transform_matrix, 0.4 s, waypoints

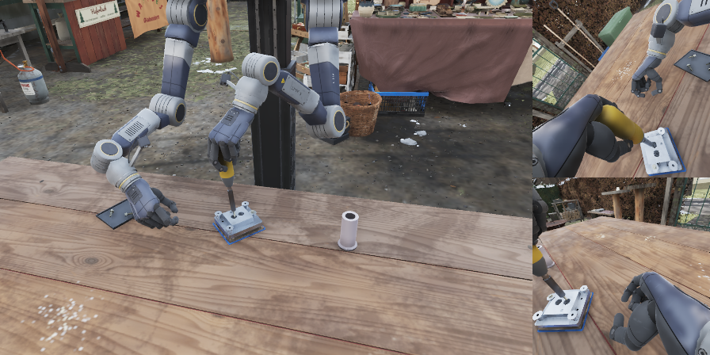R 555 -80 71, -33 58 -75, 87 50 0, 11, tips 18 28 106, 18 66 108, 6 44 74, -10 40 66, -21 39 59. L 487 43 206, -1 0 -100, -87 50 0, 21, tips 17 -28 125, 23 -66 125, 7 -62 124, -10 -43 56, -21 -42 51. Base. Camera 1216 359 662, -81 -24 -54, -26 96 -4
right matrix: -0.375 0.866 -0.332 0.555 0.644 0.501 0.578 -0.080 0.666 0.003 -0.746 0.071; gripper: 0.011; thumb: 0.018 0.028 0.106; index: 0.018 0.066 0.108; middle: 0.006 0.044 0.074; ring: -0.010 0.040 0.066; little: -0.021 0.039 0.059
left matrix: -0.497 -0.868 -0.007 0.487 -0.868 0.497 -0.002 0.043 0.005 0.005 -1.000 0.206; gripper: 0.021; thumb: 0.017 -0.028 0.125; index: 0.023 -0.066 0.125; middle: 0.007 -0.062 0.124; ring: -0.010 -0.043 0.056; little: -0.021 -0.042 0.051
base: 0.000 0.000 0.000

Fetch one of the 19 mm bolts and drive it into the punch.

right matrix: -0.375 0.865 -0.332 0.554 0.645 0.501 0.578 -0.080 0.666 0.002 -0.746 0.071; gripper: 0.010; thumb: 0.017 0.029 0.106; index: 0.018 0.065 0.108; middle: 0.006 0.044 0.075
left matrix: -0.496 -0.868 -0.031 0.490 -0.866 0.497 -0.061 0.050 0.069 -0.003 -0.998 0.208; gripper: 0.006; thumb: 0.018 -0.043 0.121; index: 0.022 -0.054 0.121; middle: 0.007 -0.058 0.122; ring: -0.011 -0.043 0.056
